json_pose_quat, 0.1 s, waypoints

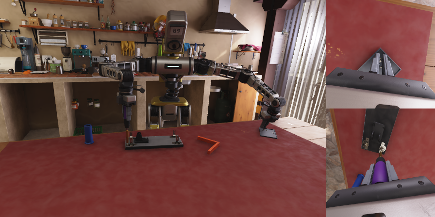R 530 -266 933, 0 1 -100, 82 57 0, 30. L 266 614 789, -41 -7 -91, -16 99 -1, 9. Base. Camera 1499 -140 1274, -96 6 -29, 5 100 3
{"right": {"position": [0.530, -0.266, 0.933], "rotation": [0.001, -0.463, -0.887, -0.002], "gripper": 0.030}, "left": {"position": [0.266, 0.614, 0.789], "rotation": [0.211, 0.076, -0.974, 0.020], "gripper": 0.009}, "base": [0.000, 0.000, 0.000]}

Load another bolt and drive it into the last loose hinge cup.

{"right": {"position": [0.530, -0.266, 0.930], "gripper": 0.000}, "left": {"position": [0.265, 0.615, 0.778], "rotation": [0.211, 0.068, -0.975, 0.017]}}
